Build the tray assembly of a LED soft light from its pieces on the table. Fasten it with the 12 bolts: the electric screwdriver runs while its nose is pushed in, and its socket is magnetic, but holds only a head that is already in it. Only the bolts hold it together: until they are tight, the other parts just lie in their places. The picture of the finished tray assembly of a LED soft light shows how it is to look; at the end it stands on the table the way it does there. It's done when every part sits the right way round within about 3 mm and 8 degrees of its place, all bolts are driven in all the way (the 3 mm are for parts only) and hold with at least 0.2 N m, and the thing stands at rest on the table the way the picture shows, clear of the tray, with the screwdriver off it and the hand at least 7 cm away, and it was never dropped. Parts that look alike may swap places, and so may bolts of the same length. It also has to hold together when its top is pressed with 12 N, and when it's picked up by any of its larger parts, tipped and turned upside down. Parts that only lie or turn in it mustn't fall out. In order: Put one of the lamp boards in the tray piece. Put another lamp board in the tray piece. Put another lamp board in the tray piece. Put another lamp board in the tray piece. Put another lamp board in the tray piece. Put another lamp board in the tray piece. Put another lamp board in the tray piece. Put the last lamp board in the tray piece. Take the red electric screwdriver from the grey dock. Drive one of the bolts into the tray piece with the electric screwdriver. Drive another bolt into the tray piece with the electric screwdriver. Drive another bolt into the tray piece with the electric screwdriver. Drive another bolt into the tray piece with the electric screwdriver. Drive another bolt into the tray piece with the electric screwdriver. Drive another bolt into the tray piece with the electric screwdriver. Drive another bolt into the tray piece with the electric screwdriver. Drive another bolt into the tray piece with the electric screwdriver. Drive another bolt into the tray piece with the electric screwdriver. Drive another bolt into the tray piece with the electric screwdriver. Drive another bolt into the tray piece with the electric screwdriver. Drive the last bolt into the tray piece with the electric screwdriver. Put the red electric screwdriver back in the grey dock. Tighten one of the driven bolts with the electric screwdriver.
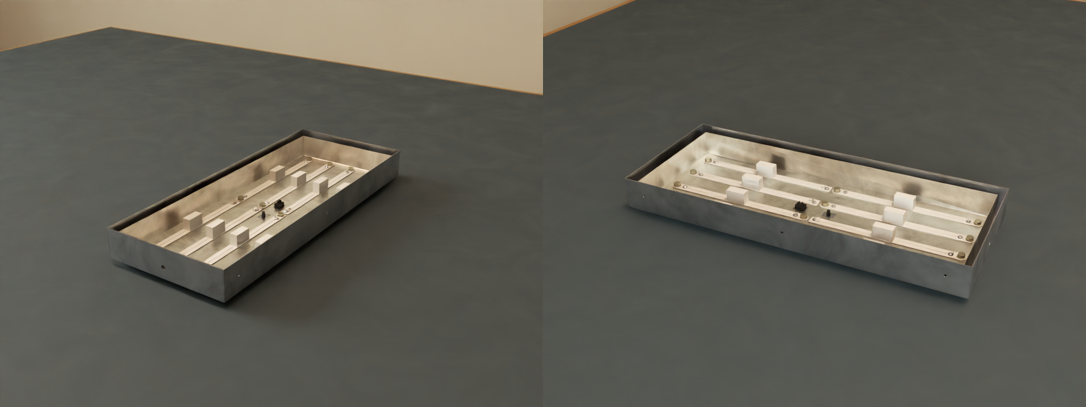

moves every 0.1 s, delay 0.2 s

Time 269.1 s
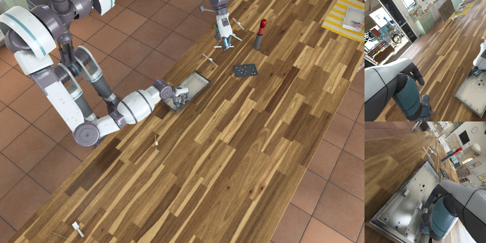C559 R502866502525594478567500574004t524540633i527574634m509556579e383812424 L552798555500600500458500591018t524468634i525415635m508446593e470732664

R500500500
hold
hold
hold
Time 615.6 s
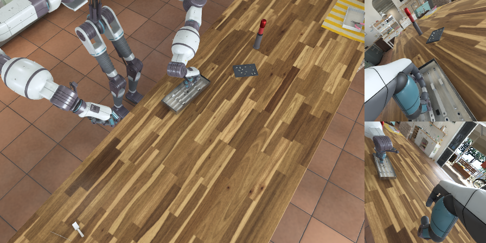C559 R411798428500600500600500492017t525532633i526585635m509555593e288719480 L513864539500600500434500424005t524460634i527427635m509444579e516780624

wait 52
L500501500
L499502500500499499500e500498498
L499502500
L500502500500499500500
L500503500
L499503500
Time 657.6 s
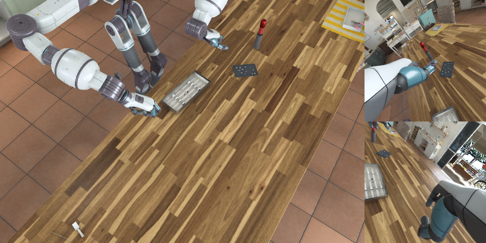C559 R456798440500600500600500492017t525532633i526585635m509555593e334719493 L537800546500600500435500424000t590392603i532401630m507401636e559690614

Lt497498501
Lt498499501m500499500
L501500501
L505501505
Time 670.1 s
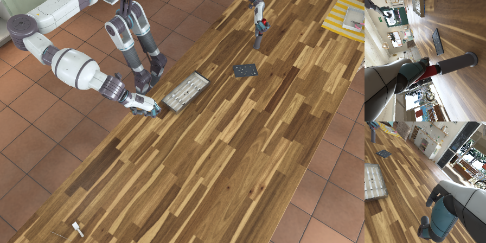C559 R457798440500600500600500492017t525532633i526585635m509555593e334720493 L639826620579541454552497586000t576379597i532431609m507434601e553754752

L499499501t505503501m500502494
L499497501i500504494m500502494
L499494501m500502494
L499489501i500503494
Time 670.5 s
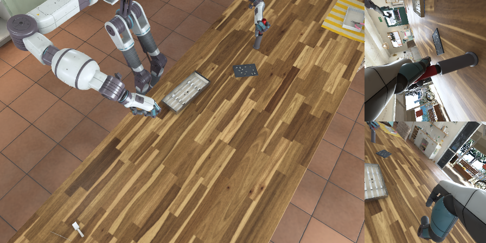C559 R456798440500600500600500492017t525532633i526585635m509555593e334720493 L639826620579541454552497586000t581381598i532435607m507437599e553754752

L499485500i500503494m500501494
L500481499i500503494m500501494
L501478499i500503494m500501494
L501475499500500501500i500503494m500501493
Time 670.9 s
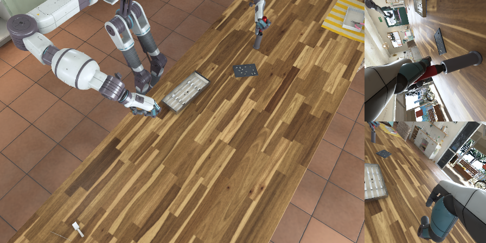C559 R457797441500600500600500492017t525532633i526585635m509555593e334720493 L639821620579541454552497586000t583382598i532438605m507440597e553751753

L500474498i500503494m500501493
L499473498i500503494m500501493
L498472499i500503494m500501493
L498472499
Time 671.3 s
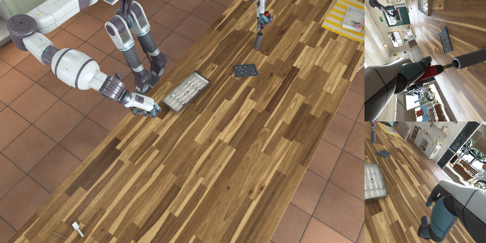C559 R456798440500600500600500492017t525532633i526585635m509555593e334720493 L639811619579541454552497586000t583382598i531441603m507442596e554744754

L499472499i500503494m500500493
L500474499m500500492
L500477499i500502494
L499482499i500502494m500500492
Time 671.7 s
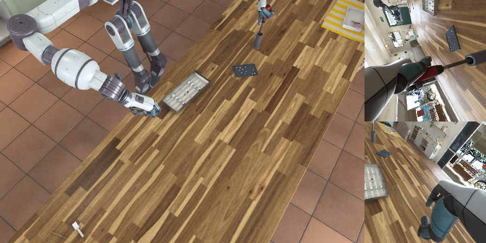C559 R456798440500600500600500492017t525532633i526585635m509555593e334720493 L639800619579541454552497586000t583382598i531443602m507444594e554736755

L499488499i500502494
L500493500i500502494m500500492
Li500502494
Li500502494m500499492
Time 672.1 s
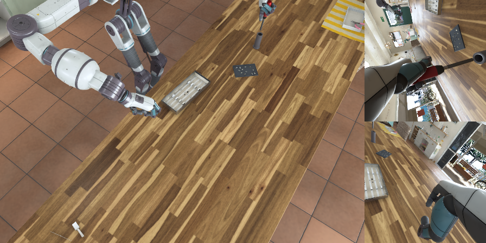C559 R456798440500600500600500492017t525532633i526585635m509555593e334720493 L638793618579541454552497586000t584382598i531445600m507446593e554731756

Li500502493m500499492
Lm500499492
Li500502493m500499492
Lm500499491
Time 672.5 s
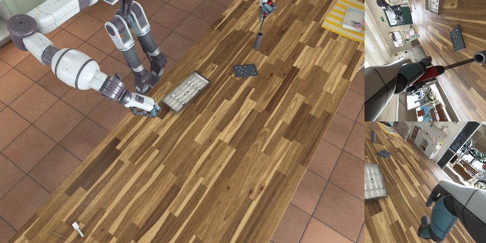C559 R457798440500600500600500492017t525532633i526585635m509555593e334720493 L639793618579542454552497586000t584382598i531447599m507448592e554731756

Li500502493
hold
Lm500499491
Li500501493
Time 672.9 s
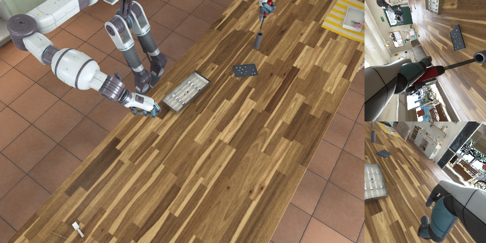C559 R456798440500600500600500492017t525532633i526585635m509555593e334720493 L638793618579541454552497586000t584382598i531449598m508449591e554731756

Li500501493
Li500501493m500498491
Li500501493
hold
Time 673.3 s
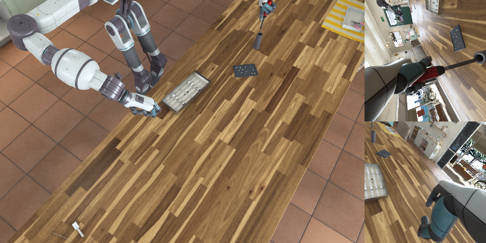C559 R456798440500600500600500492017t525532633i526585635m509555593e334720493 L639793618579541454552497586000t584382598i531450597m508450590e554731756

Li500501493m499498491
hold
Li500501492
Lm500498491
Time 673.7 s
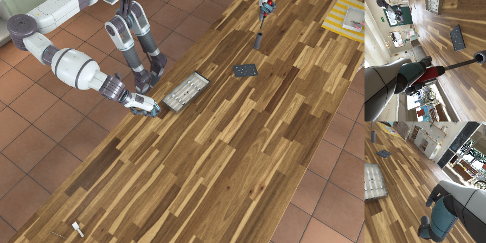C559 R456798440500600500600500492017t525532633i526585635m509555593e334720493 L639793618579541454552497586000t584382598i531451596m507451589e554731756

Li500501492
Lm500497491
Lm500497491
Li500501492
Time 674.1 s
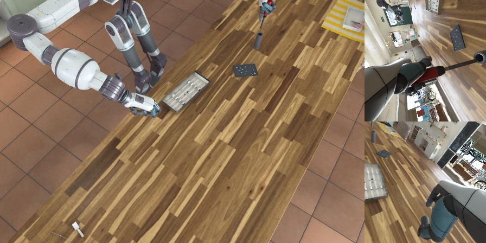C559 R456798440500600500600500492017t525532633i526585635m509555593e334720493 L639793618579541454552497586000t584382598i531452595m507452588e554731756

Lm500497491
hold
Lm500497490
Li500500492
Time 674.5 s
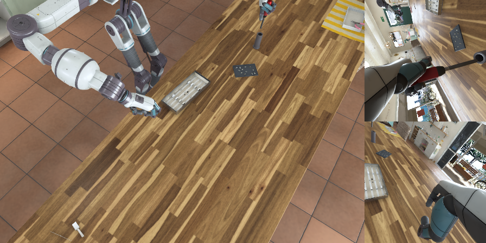C559 R456798440500600500600500492017t525532633i526585635m509555593e334720493 L639793618579541454552497586000t584382598i531453594m508453587e554731756

hold
Li500500492
Lm499497490
Li500500492
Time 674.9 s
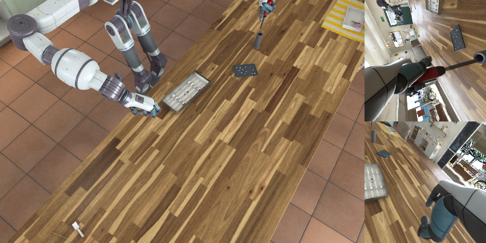C559 R456798440500600500600500492017t525532633i526585635m509555593e334720493 L639793618579541454552497586000t584382598i531453594m508454587e554731756

hold
Li500500492
Lm500496490
hold
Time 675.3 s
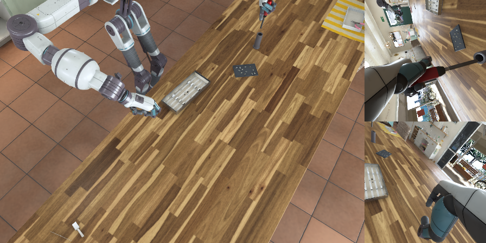C559 R456798440500600500600500492017t525532633i526585635m509555593e334720493 L639793618579541454552497586000t584382598i532454593m507455586e554731756

Li500500492m500496490
hold
hold
Li500500492
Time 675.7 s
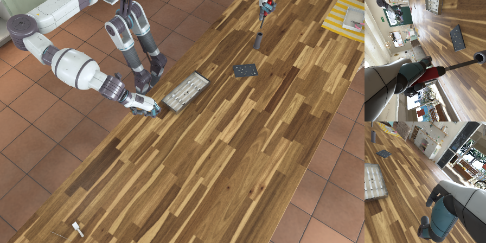C559 R456798440500600500600500492017t525532633i526585635m509555593e334720493 L639793618579541454552497586000t584382598i532455593m508455585e554731756

Lm500496490
hold
Li500500492
hold
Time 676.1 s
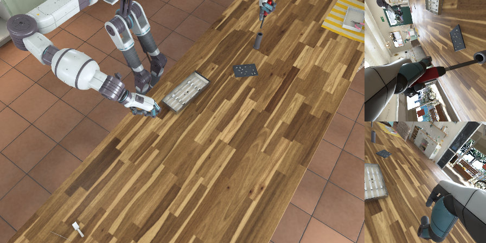C559 R456798440500600500600500492017t525532633i526585635m509555593e334720493 L639793618579541454552497586000t584382598i532455592m508456584e554731756

Li499500492m499496490
hold
Li500500492
Li500500491
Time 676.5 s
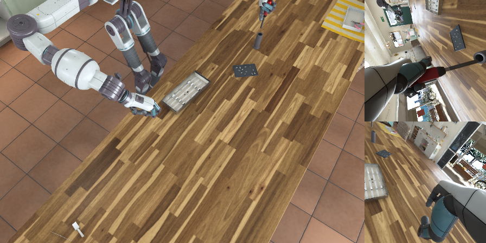C559 R456798440500600500600500492017t525532633i526585635m509555593e334720493 L639793618579541454552497586000t584382598i532456592m508456584e554731756

Lm500495490
hold
hold
Lm499495490
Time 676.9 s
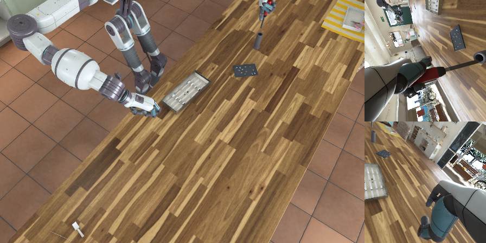C559 R456798440500600500600500492017t525532633i526585635m509555593e334720493 L639793618579541454552497586000t584382598i532457591m508457583e554731756

Le501495499
Le502491498
Le503490497
Li500499491e503491497
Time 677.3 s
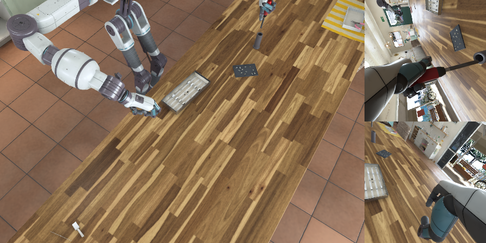C559 R456798441500600500600500492017t525532633i526585635m509555593e334719493 L638793618579541454552497586000t584382598i532457591m508457582e554730756

Le503491497
hold
Lm500495490e503491497
Le503490496
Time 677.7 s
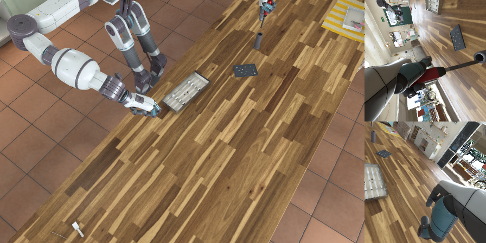C559 R456798440500600500600500492017t525532633i526585635m509555593e334720493 L639792618579541454552497586000t584382598i532457590m508458582e555727755

Le503490496
Li499499491m499495490e502490496
Le503491496
Le502490497
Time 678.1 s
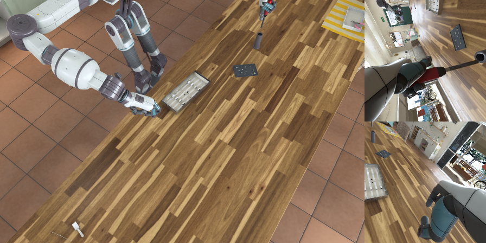C559 R456797440500600500600500492017t525532633i526585635m509555593e333719493 L639792618579541454552497586000t584382598i532457590m508458582e556724754

hold
hold
hold
Li500499491
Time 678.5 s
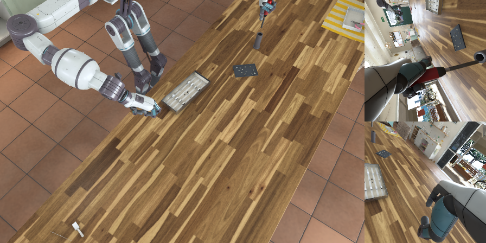C559 R457797440501600500600499492017t525532633i526585635m509555593e333719493 L639792618579541454552497586000t584382598i532458590m508458581e556721753

Lm500495490
hold
L499499499
L496496496
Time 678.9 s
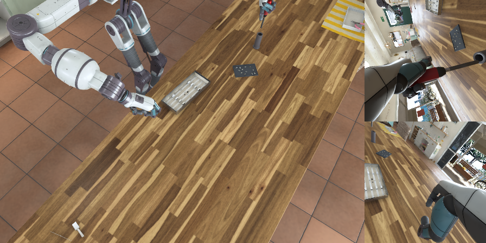C559 R456798440500600500600500492017t525532633i526585635m509555593e334719493 L639793619579541454552497586000t584382598i532458589m508459581e556721753

L491490491501500501500m499494490
L483481483
L476474477500499501500
L470473473500498501500
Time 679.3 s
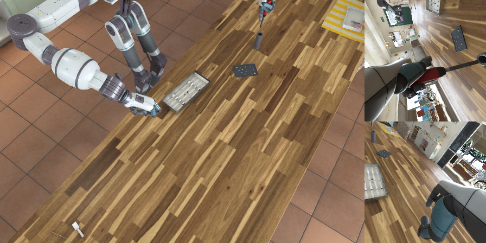C559 R457798441500600500600500492017t525532633i526585635m509555593e334719493 L636790616578542454552497586000t584382598i532458589m508459580e557720753

L467474471500496501500e504491494
L466476469501495500500e506496491
L466480470501494500500e510497487
L467476468500493500500
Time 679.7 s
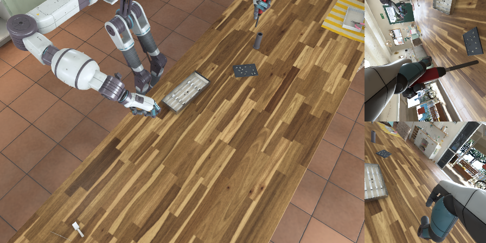C559 R456798440500600500600500492017t525532633i526585635m509555593e334719493 L624779605580542457548497588000t584382598i532458589m508459580e558715751

L465488469501492502500i499499491
L468474465500490500500m499494490
L467486467502489501500e522483458
L468489467503488502500
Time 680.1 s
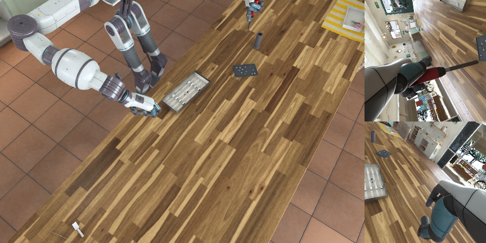C559 R457797440501600499600499492017t525532633i526585635m509555593e333720493 L611770592584542466538497592000t584382598i532458588m508459580e563713744

L470487465503487503500m500494490e523475442
L471495466505487505500i500499491
L472492465505487505500e518474433
L473492466504487507500
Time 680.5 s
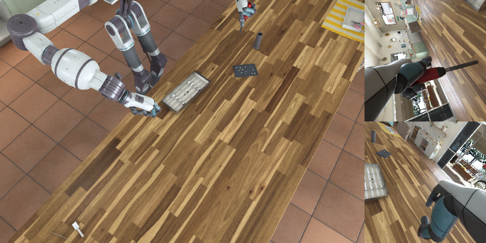C559 R456798441500600500600500492017t525532633i526585635m509555593e334719493 L598766579587546483522494597000t584382598i532459588m508460579e572706724

L474495467504487508500e509476431
L476498468505487510500
L477500468505486512500
L480497468503486513500e497484443
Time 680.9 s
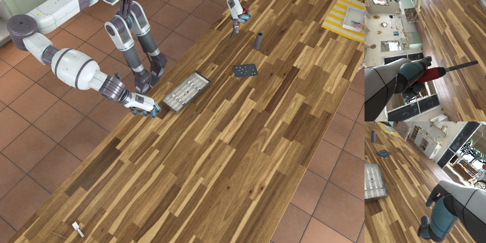C559 R456798441500600500600500492017t525532633i526585635m509555593e334720493 L587764566584554502505489599000t584382598i532459587m508460578e578696696

L481504470503486514500
L482506473502487516500
L481510476501487518500
L482511479499486519500e499508472
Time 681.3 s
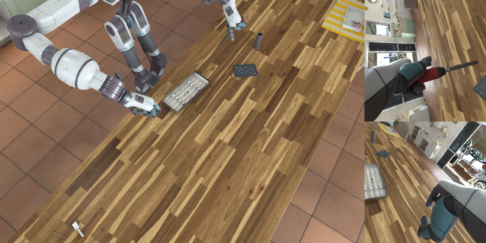C559 R456797440500600500600500492017t525532633i526585635m509555593e333720493 L578765554571568521487483598000t583382598i532459587m508460578e578690672

L481515482497486520500
L479520484496486521500
L477524486494486522500
L474527487492485523500e505529496
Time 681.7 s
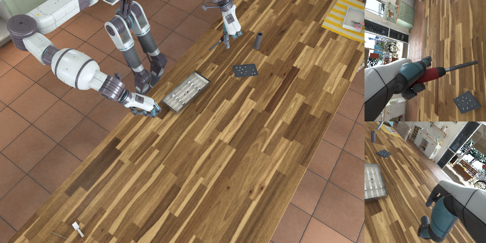C559 R456798440500600500600500492017t525532633i526585635m509555593e333720493 L569772545545584531473479594000t583382598i532459587m508460578e578694659

L471530489490485523500
L467532489488485523500
L463534489487486523500
L460531486486487521500e505540506
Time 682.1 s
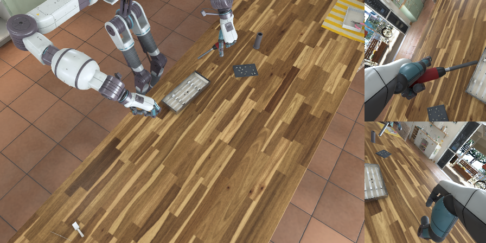C559 R456797440500600500600500492017t525532633i526585635m509555593e333719493 L556784540509596527460479589000t583382598i532459587m508460578e580705656

L458527482486488518500
L456523478487490516500
L455519474488492514500e497535486
L455514472490493511500
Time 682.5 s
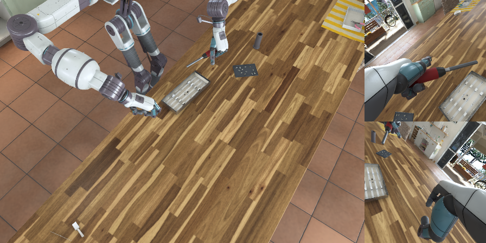C559 R457798441500600500600500492017t525532633i526585635m509555593e334720493 L538797532478597508449482584000t583382598i532459587m508460577e582722656

L456511471492494508500
L460505471494496505500e489518470
L466500472496498503500
L476497478
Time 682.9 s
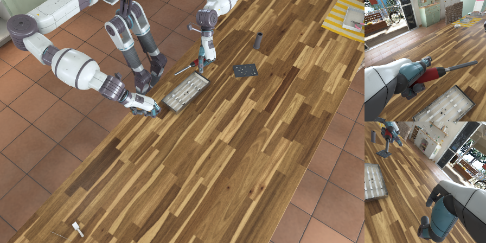C559 R456798440500600500600500492017t525532633i526585635m509555593e334720493 L519803519464593494443484581000t583382598i532459587m508460577e580735648

L485500487
L494498494
hold
L501499501498500500500
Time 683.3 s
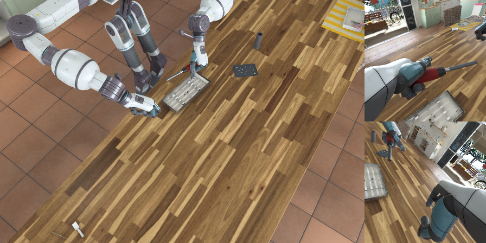C559 R456798440500600500600500492017t525532633i526585635m509555593e334719493 L510802511463593492443484580000t583382598i532459587m508460577e576738637

hold
hold
hold
L500499500500500499500
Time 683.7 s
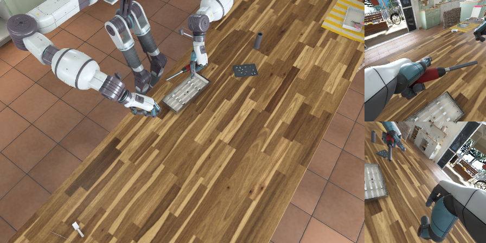C559 R456798441500600500600500492017t525532633i526585635m509555593e334719493 L510802511463592490443485581000t583382598i532459587m508460577e576739637

hold
hold
hold
hold
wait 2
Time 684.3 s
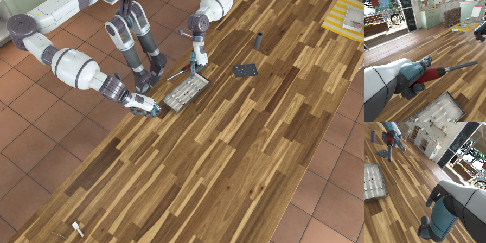C559 R456798440500600500600500492017t525532633i526585635m509555593e334719493 L510802511464593491443486581000t583382598i532459587m508460577e576739637

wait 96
L501495501e501494501
L503489503
L512482509500499500500
L524480516
L534479524500498500500e512484534
L539481530500496499500
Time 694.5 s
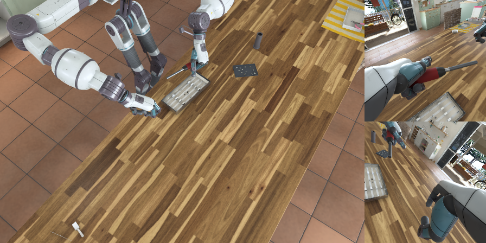C559 R456798440500600500600500492017t525532633i526585635m509555593e334719493 L512799513464593490442486580000t583382598i532459587m508460577e577736639

L539484534501494499500
L539487535502493498500e508487542
L538489536502492498500
L537490537502491497500e505488542
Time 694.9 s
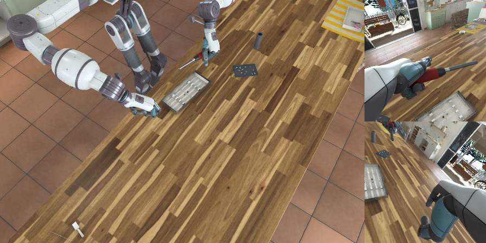C559 R457798441500600500600500492017t525532633i526585635m509555593e334719493 L527791524466593489438486577000t583382598i532459587m508460577e581731655

L535493539503489497500
L532490540504487497500e502487536
L530490540504486497500
L528490540504486496500e499487532
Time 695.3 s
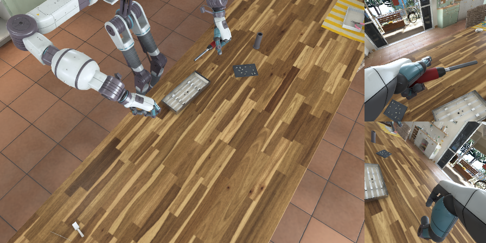C559 R456798440500600500600500492017t525532633i526585635m509555593e334719493 L543787540471595487427487568000t583382598i532460587m508460577e583726673

L527491538504486496500
L526491536505486497500i500498492
L525492536505486497500e497490524
L525492536505486497500
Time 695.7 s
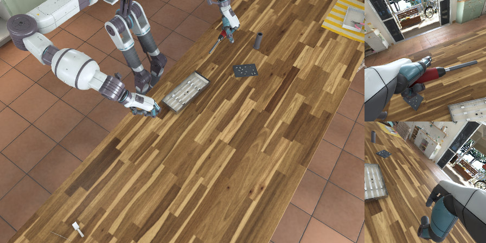C559 R456798440501600500600499492017t525532633i526585635m509555593e334719493 L555784556478596486415488551000t583382598i532460587m508460577e583722687

L525494535505486497500
L525496534505485498500e496493519
L524498532505485498500
L523501530505486498500
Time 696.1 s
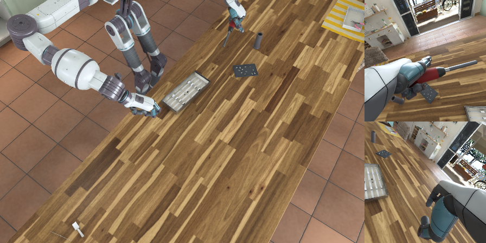C559 R456798440500600500600499492017t525532633i526585635m509555593e334719493 L566781571484598488406488532000t583382598i532460587m508460577e582719698

L522507528506486499500
L522511526506486499500e498500507
L521514524505486499500
L519516523505485499500
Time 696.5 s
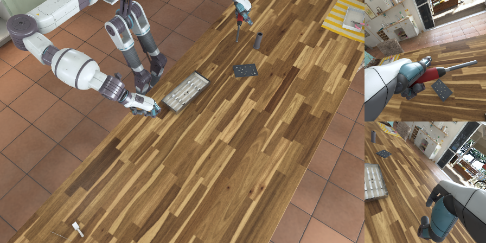C559 R456798441500600500600500492017t525532633i526585635m509555593e334719493 L575782585488599491401489511000t583382598i532460587m508460577e580719705

L517521522506485499500
L515524519505486499500e501506496
L513528515505486499500
L509531512505486500500
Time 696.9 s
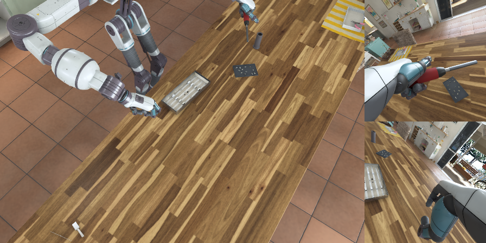C559 R456798441500600500600500492017t525532633i526585635m509555593e334719493 L584789595489599496401489489000t583382598i532460587m508460577e580721708

L506534508505486500500
L504537505505486501500e504515481
L502540504505487501500
L501541503504488501500
